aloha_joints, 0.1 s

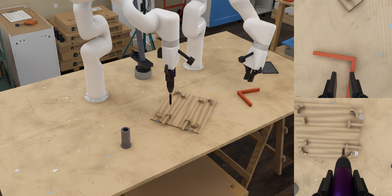R joints 23 -10 6 126 4 63 -8, 423 -113 242, 0 5 -100, 58 -81 -4, 35. L joints -27 2 16 136 25 48 -126, 479 355 119, 3 -32 -95, -99 12 -8, 22. Camera 1516 -924 983, -71 45 -54, 53 85 0
[-0.471, 0.027, 0.277, 2.365, 0.436, 0.829, -2.205, 0.25, 0.408, -0.180, 0.102, 2.199, 0.072, 1.102, -0.145, 0.39]

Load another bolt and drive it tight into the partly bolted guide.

[-0.512, 0.009, 0.224, 2.382, 0.331, 0.814, -2.264, 0.09, 0.403, -0.172, 0.111, 2.224, 0.029, 1.086, -0.131, 0.01]
